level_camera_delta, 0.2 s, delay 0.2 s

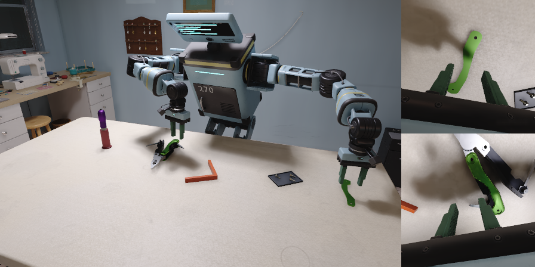R -106 494 1102, -3 100 0, -81 -3 59, 38. L 539 538 794, 0 100 0, -98 0 19, 52. Base. Camera 601, 0 40 91, 100 0 0

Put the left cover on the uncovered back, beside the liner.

L503528509500500501480 B500500500
